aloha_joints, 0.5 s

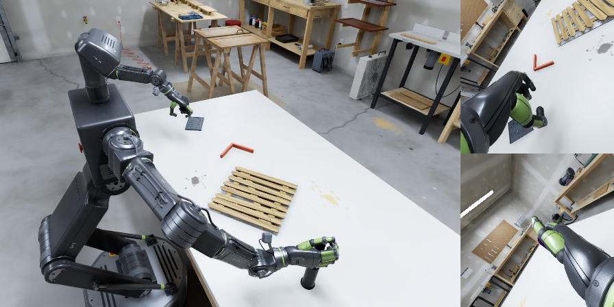R joints 80 81 -130 76 112 55 81, 512 -615 197, 94 34 7, 33 -94 12, 0, tips 65 95 79, 23 80 105, 5 84 111, -13 78 106, -31 69 91. L joints 61 85 -66 125 82 -51 6, 401 290 172, 0 0 -100, -82 57 0, 25, tips 17 -19 106, 17 -75 108, 6 -44 75, -10 -40 66, -21 -39 60. Torso joints 398. Base. Camera -55 -1000 942, 41 70 -59, 88 -48 4
[1.071, 1.480, -1.151, 2.178, 1.426, -0.887, 0.105, 0.26, 0.017, -0.019, 0.106, 0.017, -0.075, 0.108, 0.006, -0.044, 0.075, -0.010, -0.040, 0.066, -0.021, -0.039, 0.060, 1.402, 1.412, -2.263, 1.328, 1.947, 0.963, 1.419, 0.00, 0.065, 0.095, 0.079, 0.023, 0.080, 0.105, 0.005, 0.084, 0.111, -0.013, 0.078, 0.106, -0.031, 0.069, 0.091, 0.398, 0.000, 0.000, 0.000]

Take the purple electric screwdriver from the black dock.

[1.071, 1.480, -1.150, 2.178, 1.426, -0.887, 0.105, 0.26, 0.017, -0.019, 0.106, 0.016, -0.074, 0.108, 0.006, -0.044, 0.075, -0.010, -0.041, 0.066, -0.021, -0.039, 0.060, 1.401, 1.408, -2.259, 1.341, 1.957, 0.967, 1.401, 0.00, 0.065, 0.095, 0.079, 0.023, 0.067, 0.098, 0.005, 0.070, 0.103, -0.012, 0.064, 0.098, -0.031, 0.058, 0.084, 0.398, 0.000, 0.000, 0.000]
